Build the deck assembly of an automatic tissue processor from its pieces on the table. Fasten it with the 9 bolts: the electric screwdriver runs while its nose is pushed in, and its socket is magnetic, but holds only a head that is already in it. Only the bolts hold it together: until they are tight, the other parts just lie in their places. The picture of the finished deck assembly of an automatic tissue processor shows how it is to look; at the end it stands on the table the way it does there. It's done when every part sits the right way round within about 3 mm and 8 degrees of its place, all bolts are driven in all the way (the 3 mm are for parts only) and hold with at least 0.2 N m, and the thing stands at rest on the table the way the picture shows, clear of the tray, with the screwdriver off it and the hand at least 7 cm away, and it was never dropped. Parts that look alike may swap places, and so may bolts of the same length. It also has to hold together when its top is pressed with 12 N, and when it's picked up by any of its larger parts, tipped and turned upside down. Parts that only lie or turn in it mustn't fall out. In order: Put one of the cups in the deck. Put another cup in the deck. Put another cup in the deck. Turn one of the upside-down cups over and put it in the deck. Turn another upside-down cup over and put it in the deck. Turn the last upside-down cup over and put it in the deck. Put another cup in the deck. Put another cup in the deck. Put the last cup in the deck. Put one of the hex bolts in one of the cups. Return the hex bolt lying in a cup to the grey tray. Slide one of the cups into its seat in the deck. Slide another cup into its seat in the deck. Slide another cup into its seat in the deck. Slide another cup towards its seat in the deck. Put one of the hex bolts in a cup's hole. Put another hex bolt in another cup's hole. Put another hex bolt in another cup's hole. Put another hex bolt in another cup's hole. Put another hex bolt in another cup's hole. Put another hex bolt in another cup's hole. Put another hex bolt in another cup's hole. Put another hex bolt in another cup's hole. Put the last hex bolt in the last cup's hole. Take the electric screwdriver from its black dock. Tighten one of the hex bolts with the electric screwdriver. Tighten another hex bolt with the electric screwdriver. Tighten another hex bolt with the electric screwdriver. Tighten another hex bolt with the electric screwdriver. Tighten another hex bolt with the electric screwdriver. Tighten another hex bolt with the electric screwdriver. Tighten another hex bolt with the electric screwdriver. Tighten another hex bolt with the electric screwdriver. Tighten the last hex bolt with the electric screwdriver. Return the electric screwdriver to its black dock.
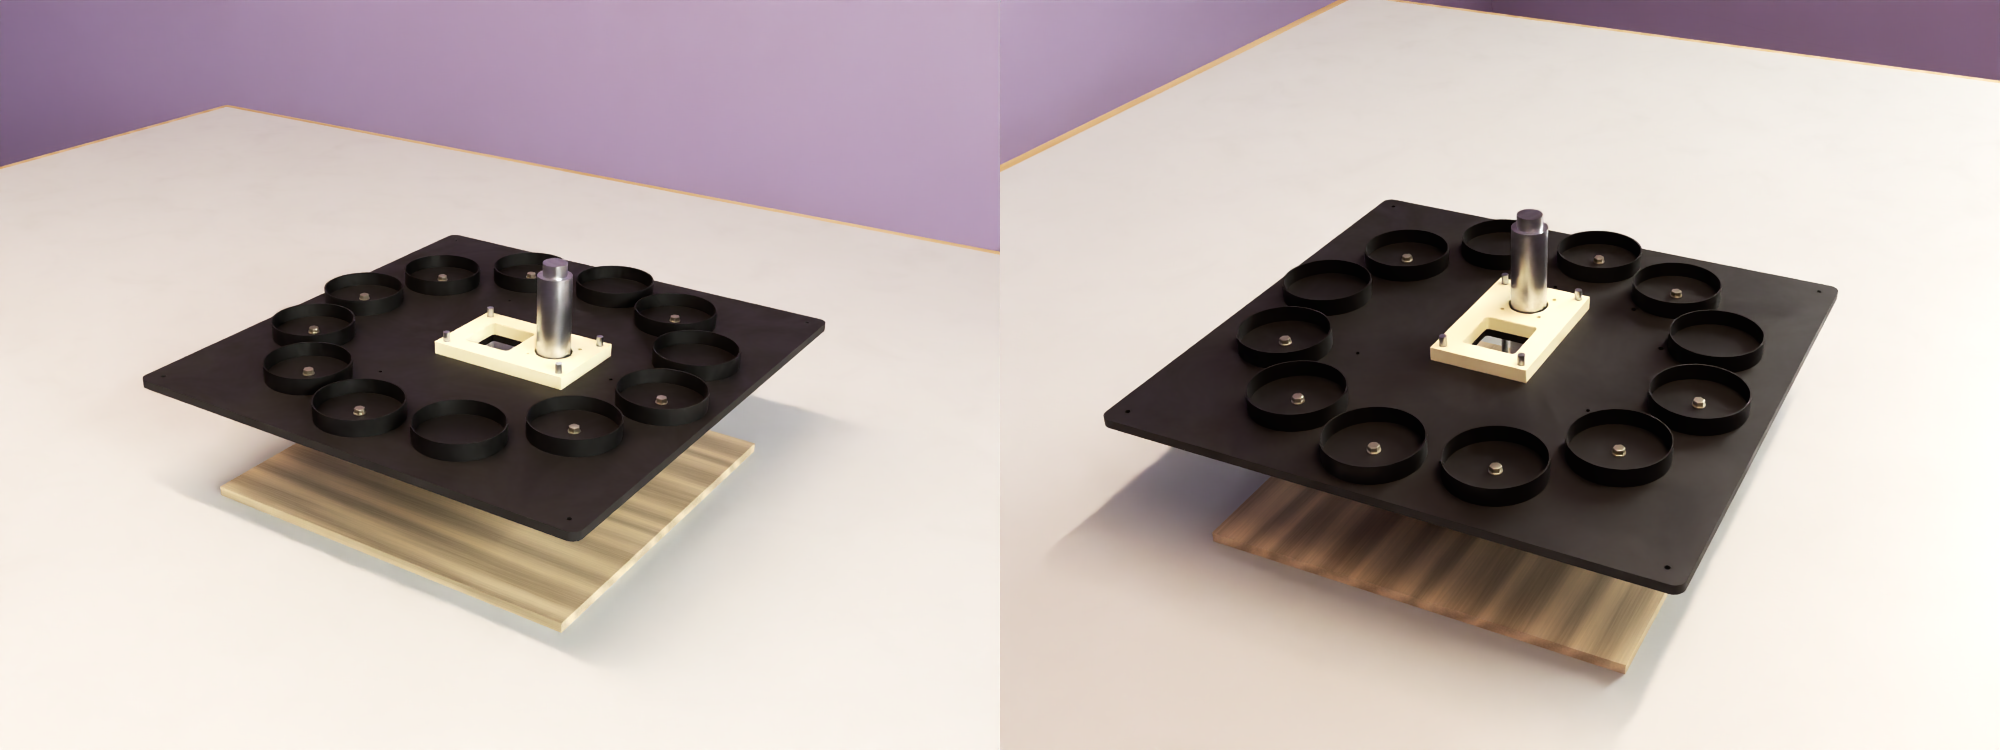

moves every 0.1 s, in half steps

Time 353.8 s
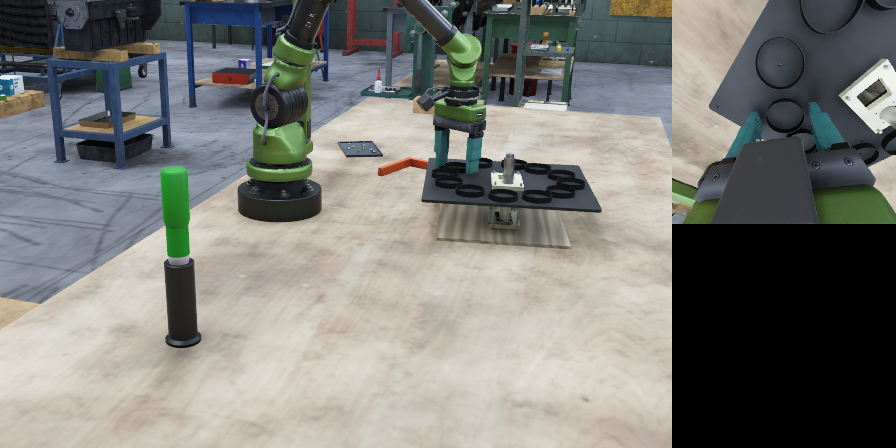C519 R563602635500600500567500426068e502498621

hold
R500500500500500500460
R500500500500500500490
R500500500500500500490
R500500500500500500490
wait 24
R501500502
R501500504
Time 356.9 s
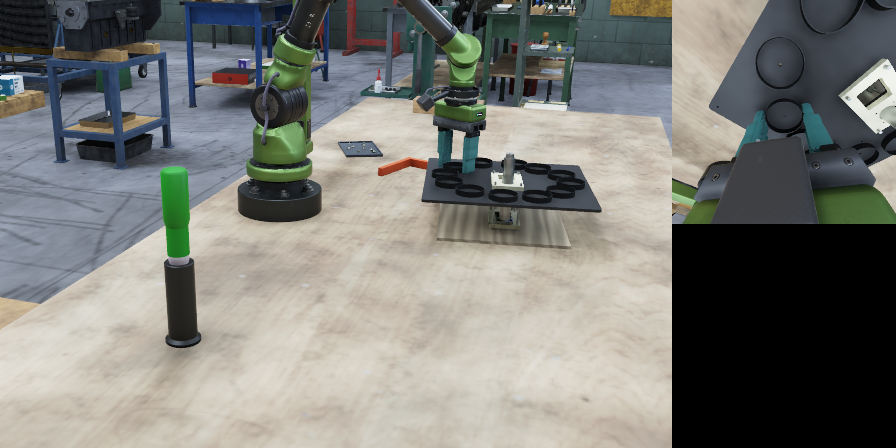C519 R563602635500600500567500426051e502498621

R500500506
R501500508
R501500508
R500500506
hold
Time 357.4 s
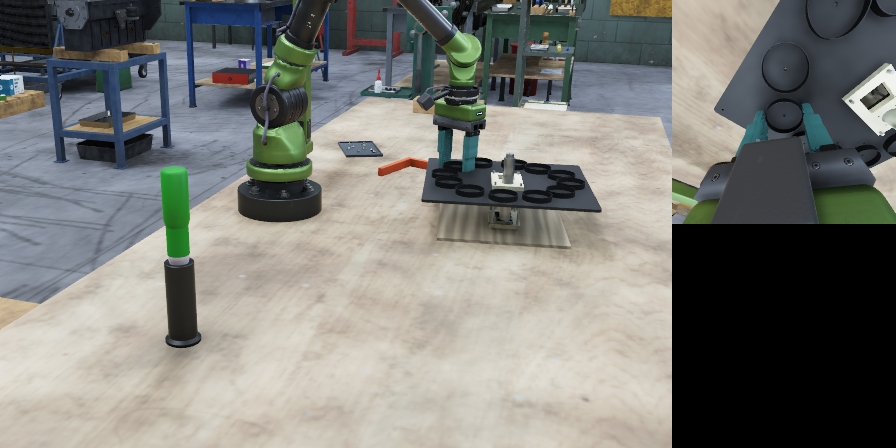C519 R563602637500600500567500426051e502498622

R501500502
hold
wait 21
R500502500500500500514
R500502500500500500512
hold
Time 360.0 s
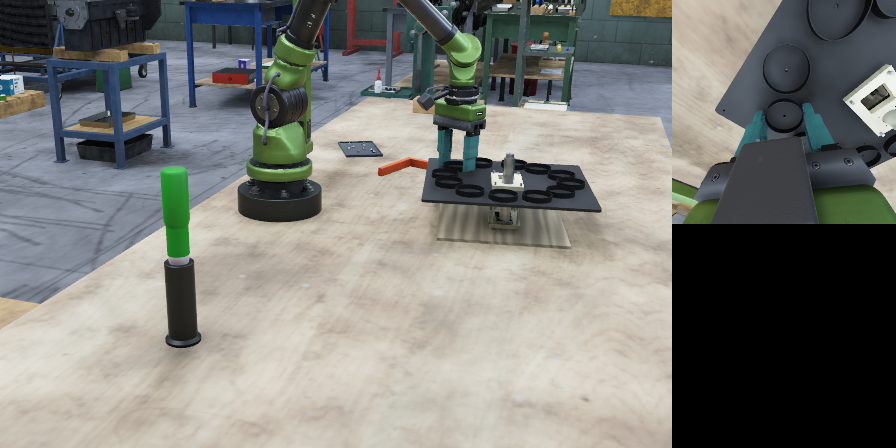C519 R563602637500600500568500426052e502498622

hold
hold
R500496500
R500490500
R500484500
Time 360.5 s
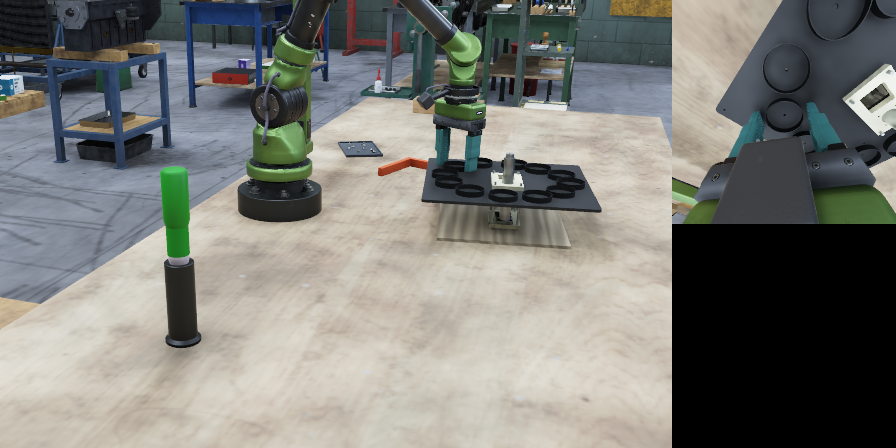C519 R563602637500600500567500426063e502498622

R500480500
R509476501500508500500
R522476503500516500505
R544480506500532500500
R565486510500548500500
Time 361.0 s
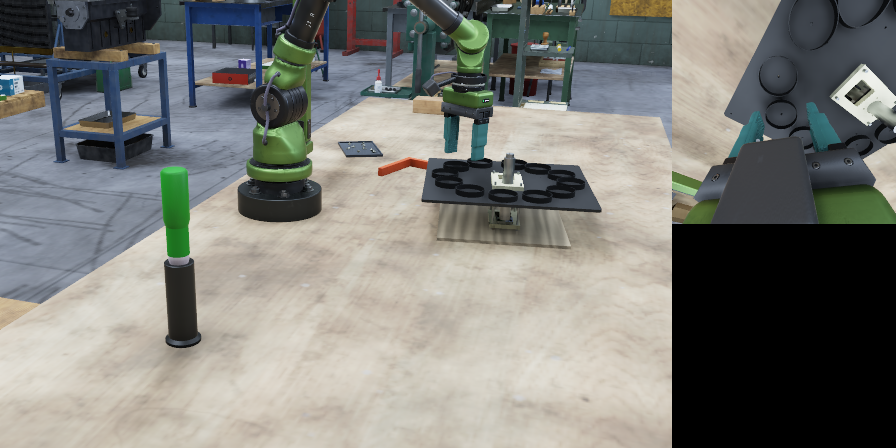C519 R568596637500600500557500418063e503498623

R584494516500562500500
R594498521500570500500
R585502519500562500500
R567506515500550500500
R543508508500532500500
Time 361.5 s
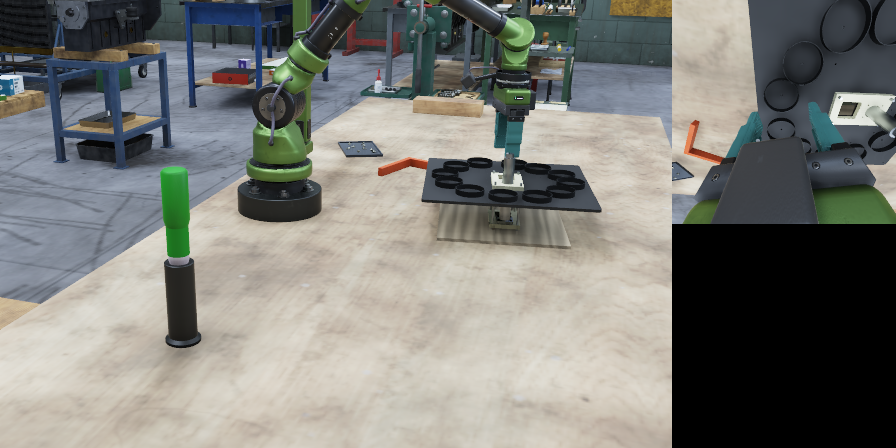C519 R590595642499600499503499400068e521508625

R523508505501516497500
R509506501501506497500
R503502501500502500500
hold
hold
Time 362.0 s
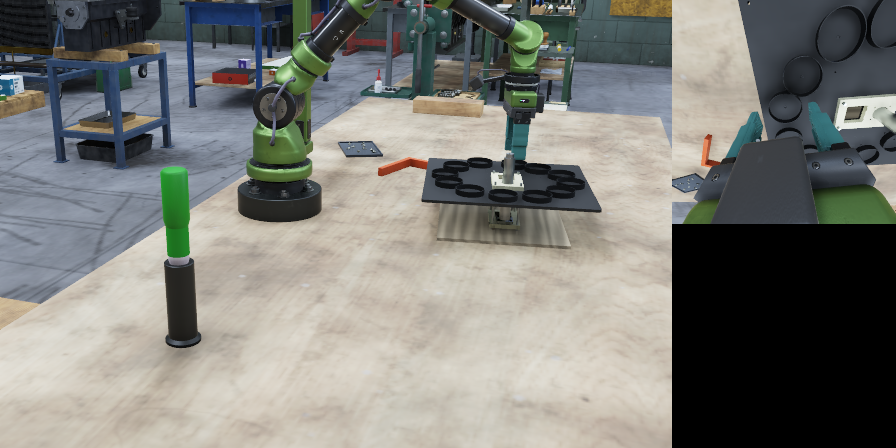C519 R593597643500600500496500400068e523510625

hold
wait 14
R499504498
R499514498
R500522500e508508491
R500522500
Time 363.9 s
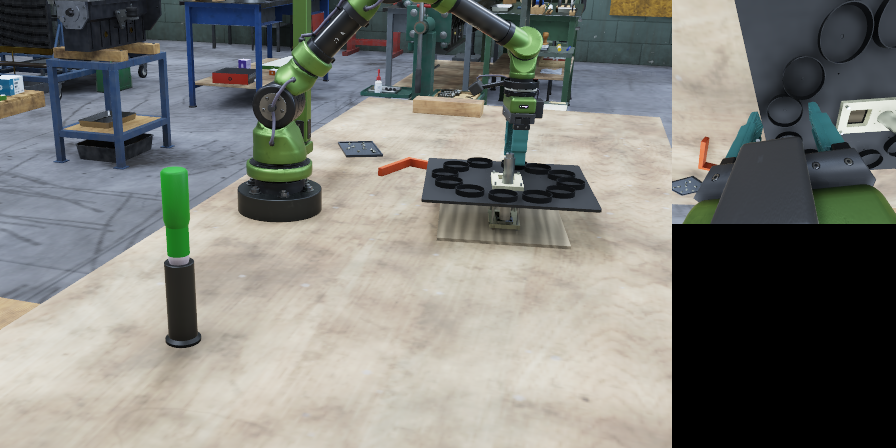C519 R593600643499600500496500400068e524511625

R500516500
R502512499
R502508499
R500504500
R500502500
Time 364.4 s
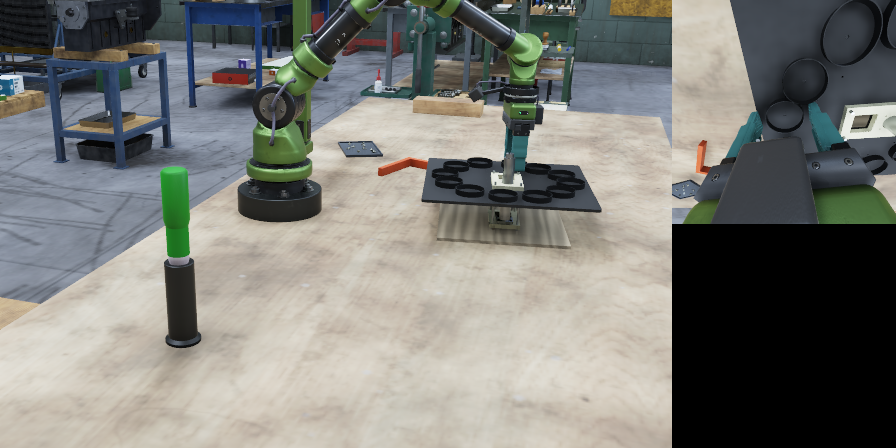C519 R593602642499600500496500400068e525512624

hold
R500500500500500500460
R500500500500500500460
R500500500500500500460
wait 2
R500500500500500500460
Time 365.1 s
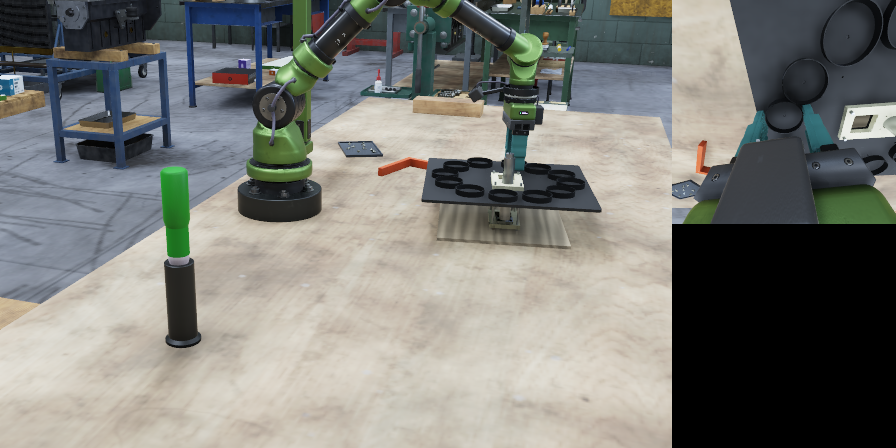C519 R593602642500600500496500400051e525512624

R500500500500500500490
R500500500500500500490
R500500500500500500490
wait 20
R497500503
R496500506
R494500508
R494500508
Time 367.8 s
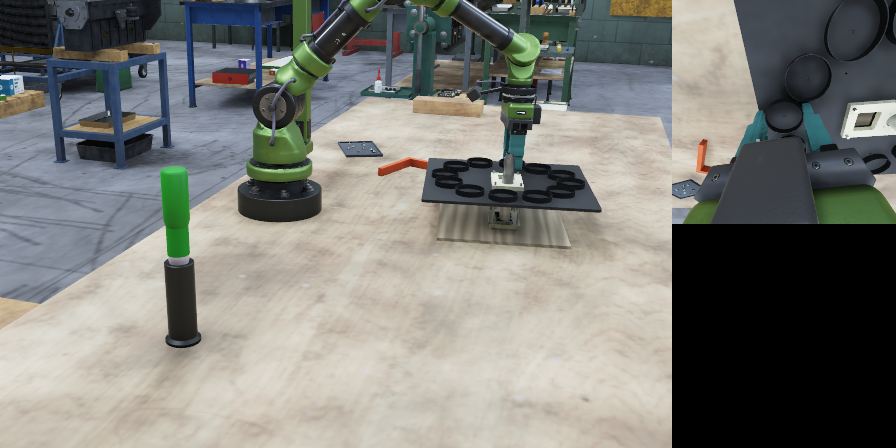C519 R592602643500600500496500400051e525512624

R494500506
R495500504
R499500503
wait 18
R500500500500500500515
R500500500500500500512
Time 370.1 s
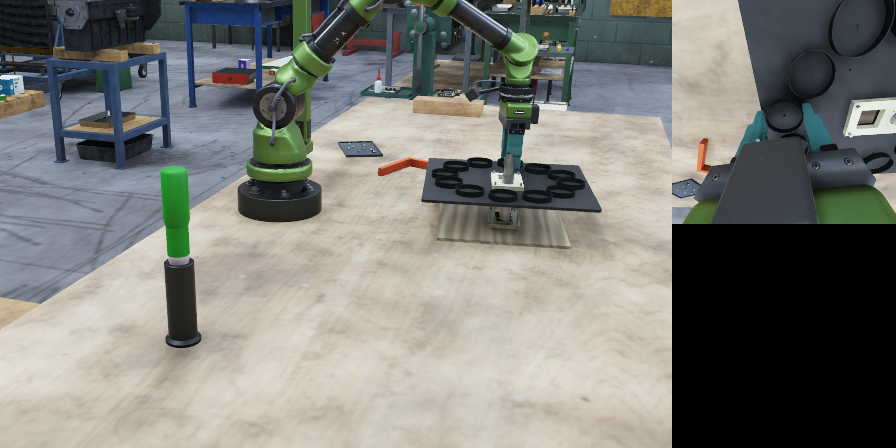C519 R592602644500600500496500400051e524511625

hold
hold
hold
hold
hold
R500496500
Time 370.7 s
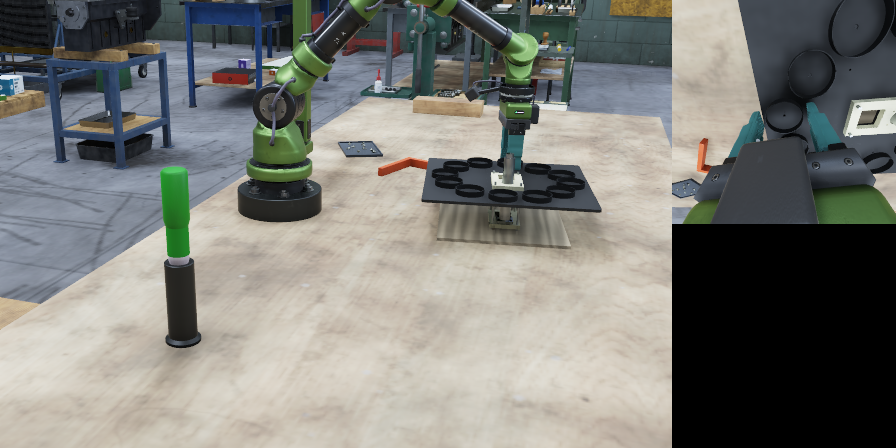C519 R592602644500600500496500400063e524511625

R500492500
R500486500
R502480499
R507476496500504500500
R514478487500510500505
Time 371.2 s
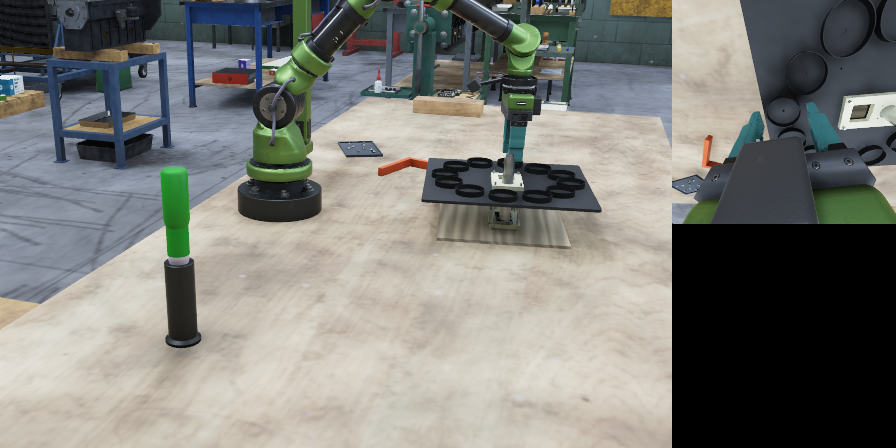C519 R593597644500600500493500400063e523510625

R528482476500518500500
R539488466500526500500
R542496462500526500500
R537504466500524500500
R524508477500516500500
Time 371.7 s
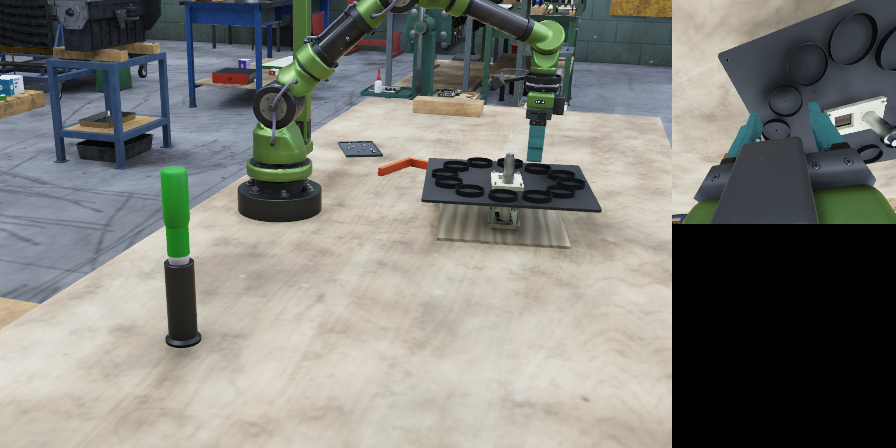C519 R602596635499600500472500404068e528515624

R513506489499508498500
hold
R502500499500500500500
hold
hold
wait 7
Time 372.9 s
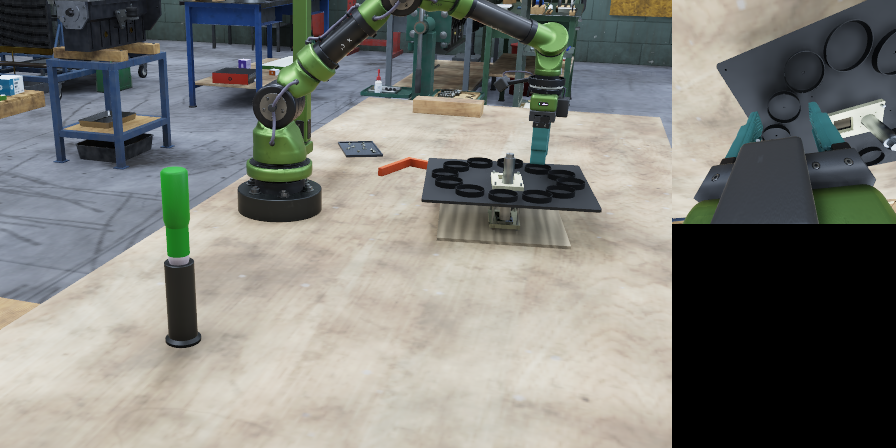C519 R603597634500600500470500405068e530516624

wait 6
R500508500
R502518499
R502522499
R500520500
R498516501
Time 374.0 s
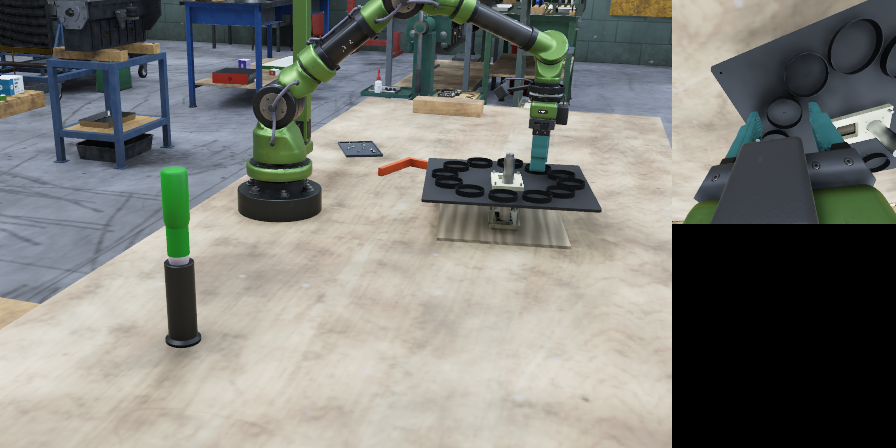C519 R604601634500600500470500405068e531518623

R500510500
R500506500
hold
R500502500
R500500500500500500460
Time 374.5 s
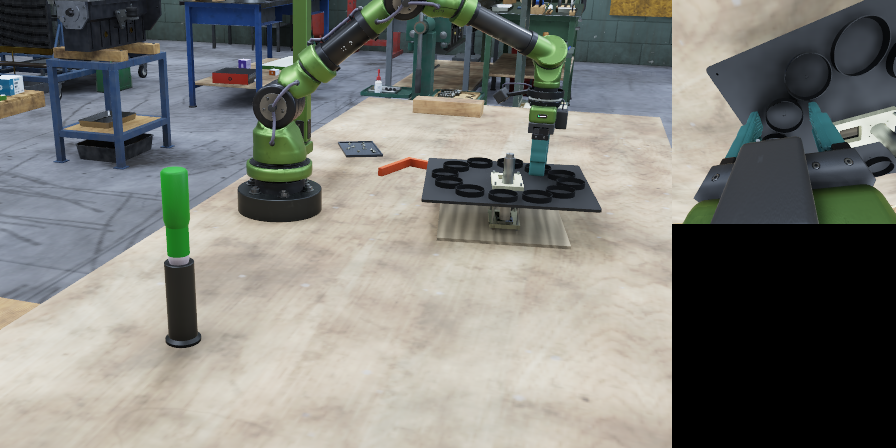C519 R604602634500600500470500405068e531518623

R500500500500500500460
R500500500500500500460
hold
R500500500500500500460
R500500500500500500490
R500500500500500500490
R500500500500500500490
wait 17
R501500502
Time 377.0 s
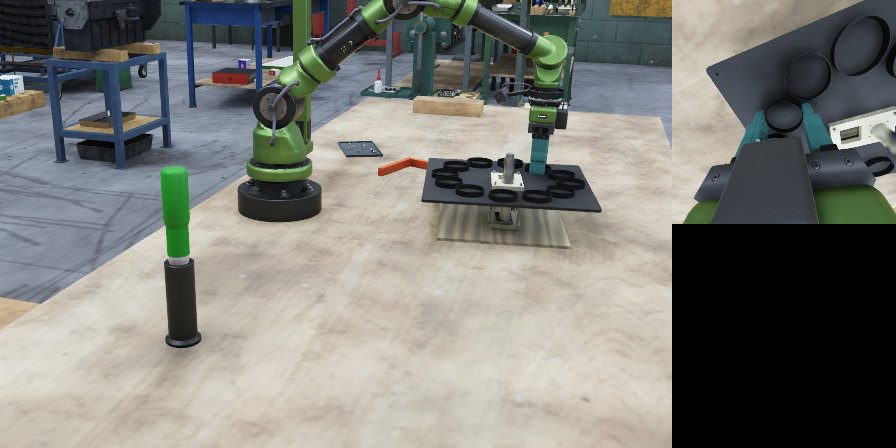C519 R604602634500600500470500405051e531518623

R500500506
R499500511
R498500513
R498500511
R499500509
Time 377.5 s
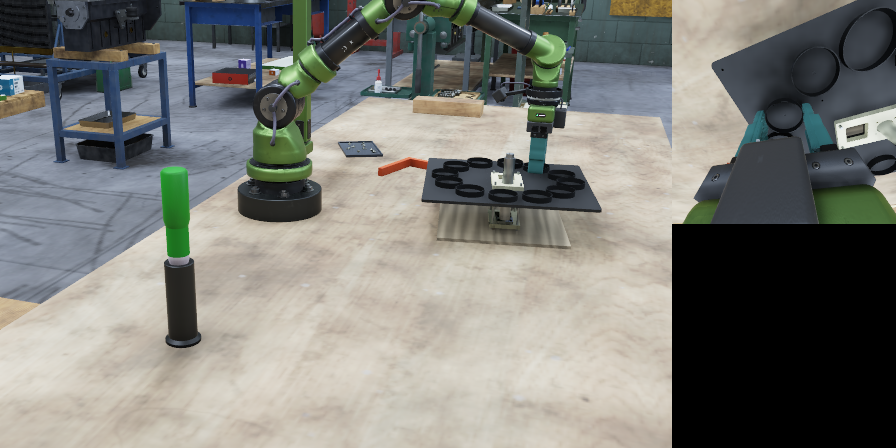C519 R603602637500600500470500405051e531518624

R500500506
R501498504
hold
hold
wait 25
R500502500
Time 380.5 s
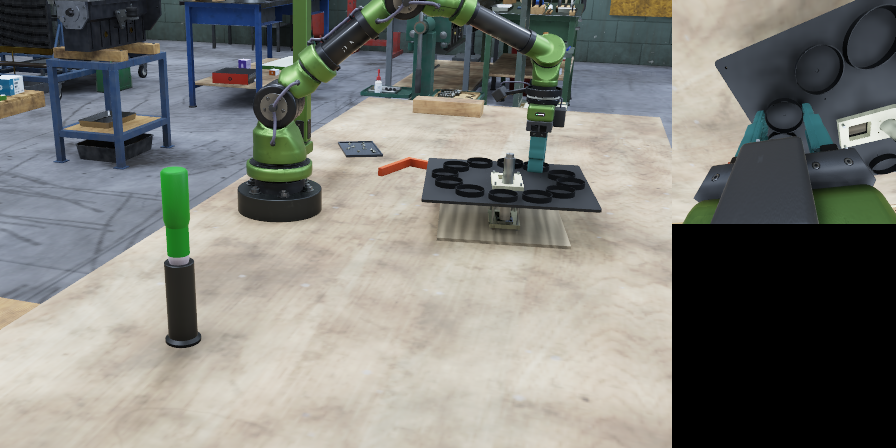C519 R603602638500600500470500405051e531518625

hold
R500502500500500500515
R500502500500500500512
hold
hold
hold
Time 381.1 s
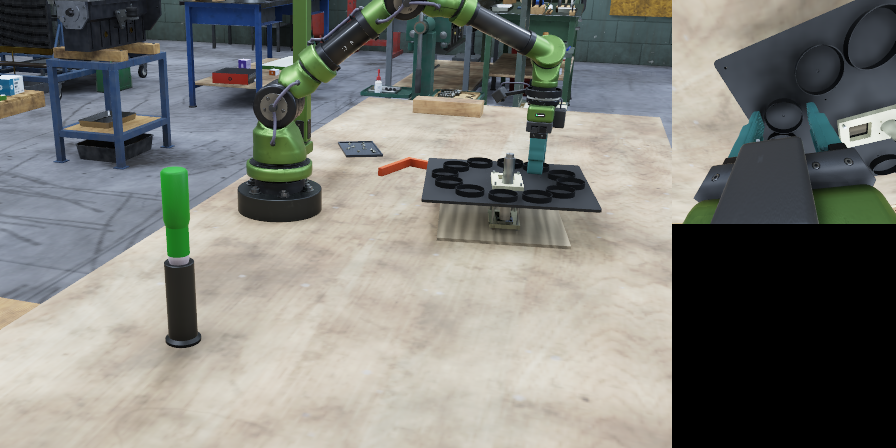C519 R603603638500600500470500405063e532518625

hold
R500498500
R501494502
R501488502
R500482500
R499480503
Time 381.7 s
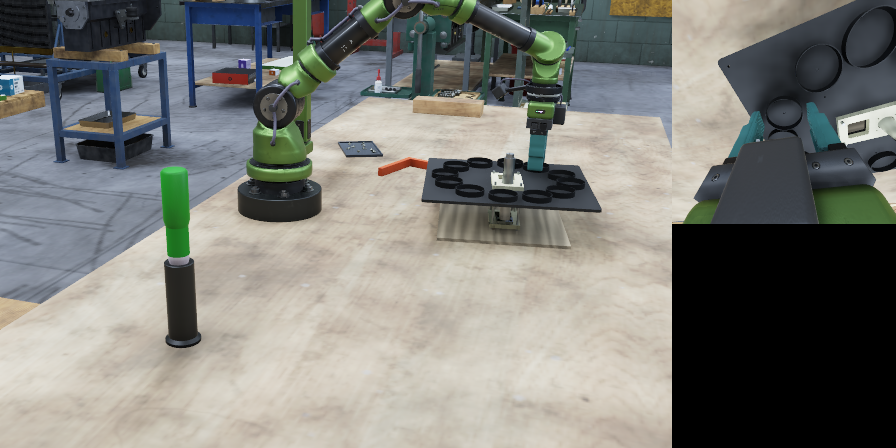C519 R603600638500600500470500405063e531518625

R495478510500498500500
R489480525500496500461
R479486543500492500500
R468492560499490498500
R458498576499488498500
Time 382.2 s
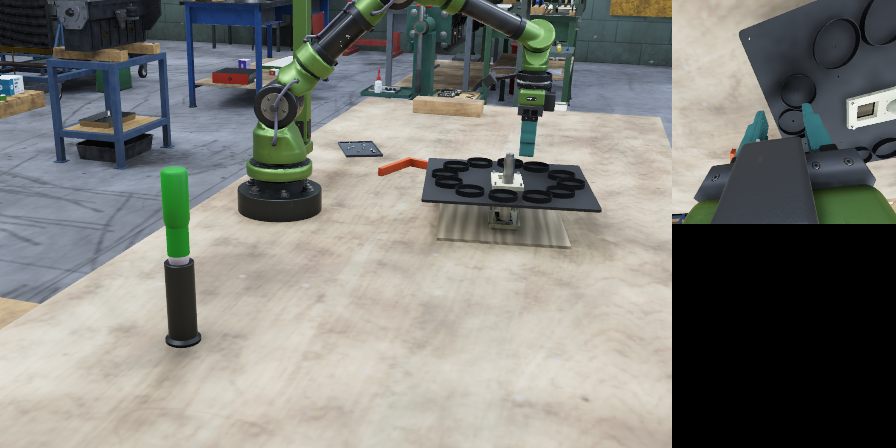C519 R599596647500600500475500403043e527513628

R453504586499486498500
R451506591500484500500
R451508591500484500500
R448508590500484500500
R447506586501486497500e486490522
